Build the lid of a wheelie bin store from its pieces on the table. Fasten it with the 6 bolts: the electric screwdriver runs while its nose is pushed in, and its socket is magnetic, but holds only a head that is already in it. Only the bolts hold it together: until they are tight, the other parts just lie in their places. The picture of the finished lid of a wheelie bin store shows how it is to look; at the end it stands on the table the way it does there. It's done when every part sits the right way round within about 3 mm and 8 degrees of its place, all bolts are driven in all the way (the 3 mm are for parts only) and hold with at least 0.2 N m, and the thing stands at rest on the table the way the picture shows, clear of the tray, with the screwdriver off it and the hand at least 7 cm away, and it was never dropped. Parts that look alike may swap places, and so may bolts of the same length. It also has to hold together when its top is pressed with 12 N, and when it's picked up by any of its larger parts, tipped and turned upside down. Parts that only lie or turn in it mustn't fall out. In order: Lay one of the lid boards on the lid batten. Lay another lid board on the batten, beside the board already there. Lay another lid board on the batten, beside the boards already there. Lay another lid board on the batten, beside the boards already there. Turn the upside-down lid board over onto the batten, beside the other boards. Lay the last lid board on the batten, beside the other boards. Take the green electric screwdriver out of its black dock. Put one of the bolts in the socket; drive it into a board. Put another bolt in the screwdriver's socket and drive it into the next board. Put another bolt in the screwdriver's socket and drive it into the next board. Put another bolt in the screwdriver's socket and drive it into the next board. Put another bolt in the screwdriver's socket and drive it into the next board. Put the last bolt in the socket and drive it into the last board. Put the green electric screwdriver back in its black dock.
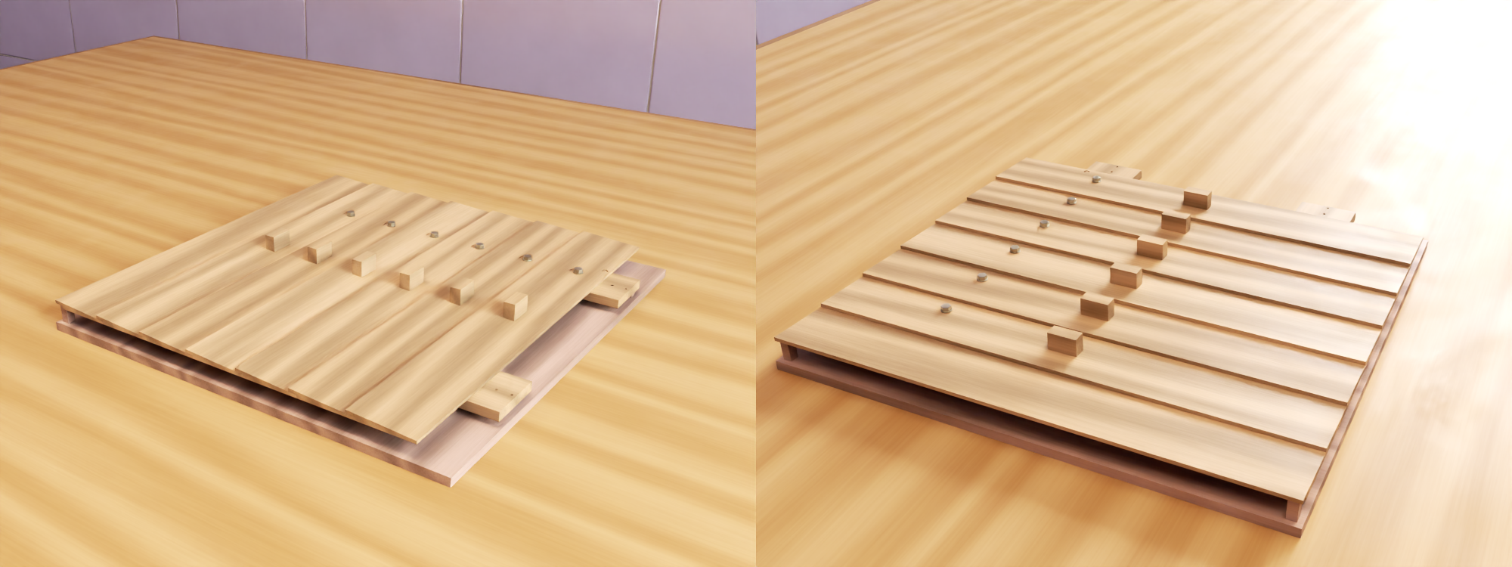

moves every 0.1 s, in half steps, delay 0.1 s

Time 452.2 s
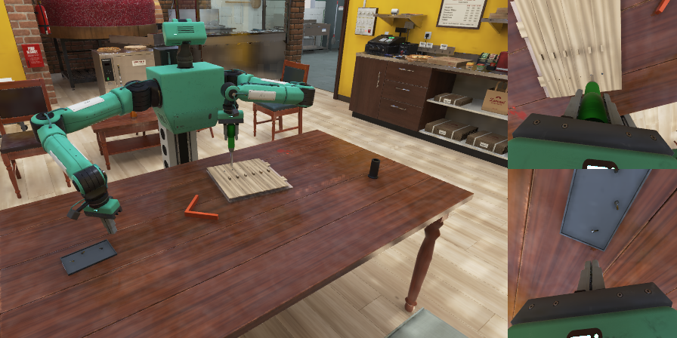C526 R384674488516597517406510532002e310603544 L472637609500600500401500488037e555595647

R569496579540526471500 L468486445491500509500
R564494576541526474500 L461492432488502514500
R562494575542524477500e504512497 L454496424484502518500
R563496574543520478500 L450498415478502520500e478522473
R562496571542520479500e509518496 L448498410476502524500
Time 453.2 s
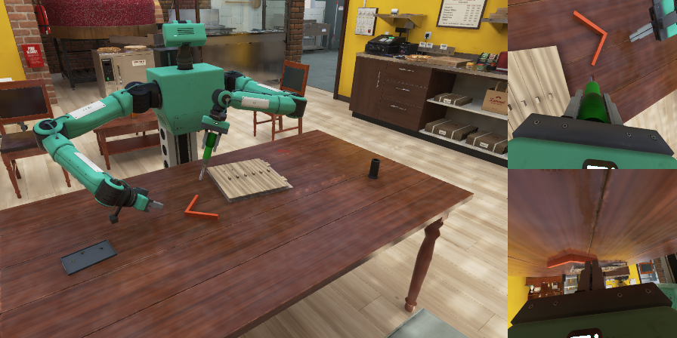C526 R414672524558557558427504568002e311611545 L449636568470591470406467496037e543607631

R526494532512504495500 L456496429482500518500
R516494522506502497500 L461496437483500516500
R509496514 L467496447486502513500
R503498506503500499500 L474496459491500509500
L482496470493500505500e482504486
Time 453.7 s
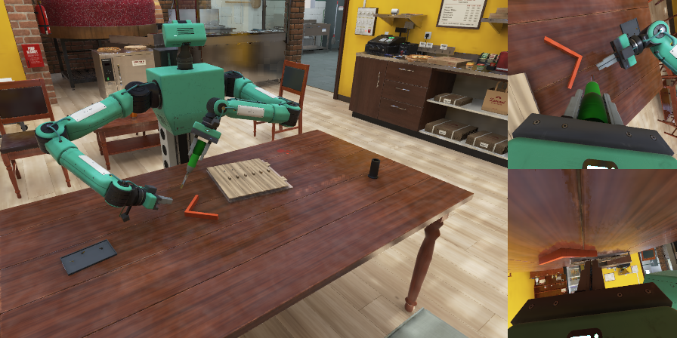C526 R419671530561550561429500571002e312612544 L439636551458581459411455502037e535614626

R501498503500500500500 L490496481494500503500
L494496490
L498496499499500502500
hold
hold
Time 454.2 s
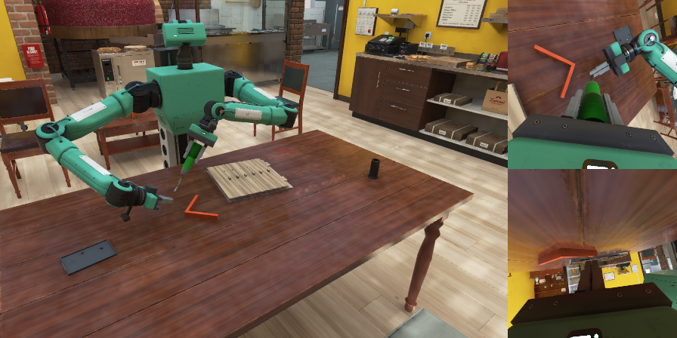C526 R419672530561550562429500571002e312612544 L437636547457579457412453503037e534614624

hold
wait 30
L501498503
L496508503
L494520503
L490522502
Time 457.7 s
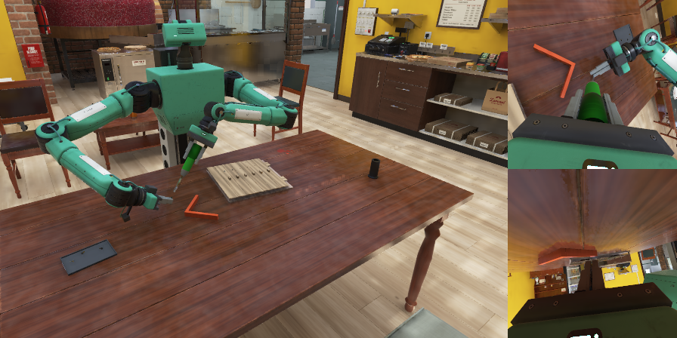C526 R419672530561550562429500571002e312612544 L437638547457579457411454503037e533615624

L492518498
L493510496
L496506498
L496504500
R499496502 L498502499
